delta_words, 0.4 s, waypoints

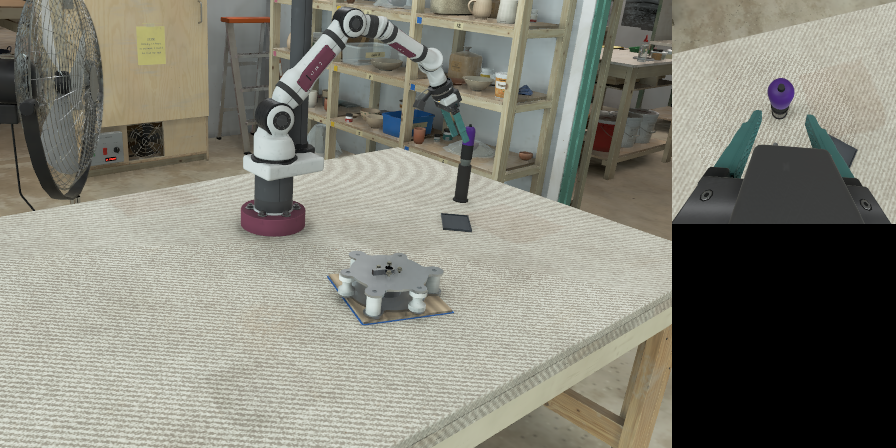R 387 452 1869, 47 87 15, 31 0 -95, 60. Camera 1419, 2 37 93, 100 -6 0

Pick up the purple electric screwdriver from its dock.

R right 11 up 1 away 9 ccw 1 tipright 1
